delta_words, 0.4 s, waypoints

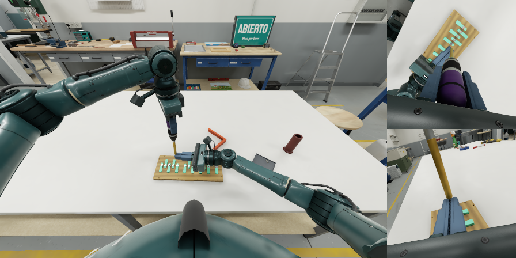R -67 472 352, -97 15 17, 17 0 99, 1. L -74 303 350, 0 100 3, -39 -2 92, 32. Base. Head 0 42. Camera 569, 0 67 74, 100 0 0

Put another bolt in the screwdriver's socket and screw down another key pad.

R right 0 tipaway 0 close 1 L left 1 up 1 away 3 ccw 35 tipright 1 close 32 B500500500
